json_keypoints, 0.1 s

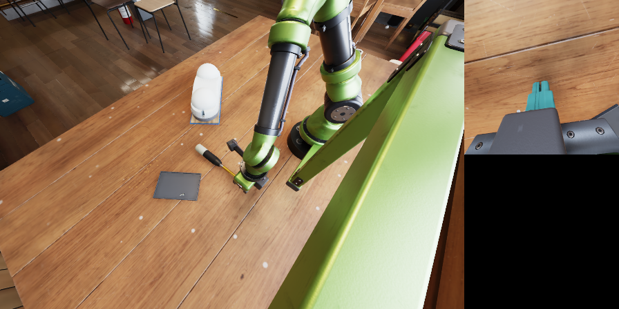R 87 299 34, 7 -1 -100, 4 100 0, 2. Camera 21 451 527, 30 -36 -88, -77 -64 0
{"arm": {"points": [79.1, 299.6, 153.9, 86.6, 288.0, 34.2, 87.4, 309.7, 34.1]}}

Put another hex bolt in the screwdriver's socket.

{"arm": {"points": [78.3, 298.7, 145.9, 86.2, 288.2, 26.2, 86.2, 308.2, 26.1]}}
